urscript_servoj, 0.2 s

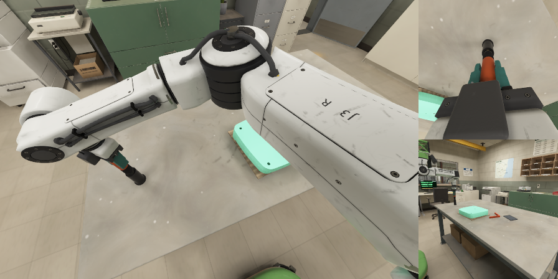R joints -4 89 -103 87 89 -77 -50, 795 381 938, 0 0 -100, 63 77 0, 30. Torso joints 452. Base. Head -20 56. Camera 509 171 1361, 52 -19 -83, -34 -94 0
servoj([-0.0629, 1.5479, -1.7978, 1.5173, 1.5573, -1.3498, -0.8692])
rq_move(173)
set_torso([0.452])
set_base([0.000, 0.000, 0.0000])
set_head([-0.3465, 0.9788])

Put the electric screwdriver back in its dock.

servoj([-0.0649, 1.5416, -1.8009, 1.5154, 1.5513, -1.3468, -0.8687])
rq_move(252)
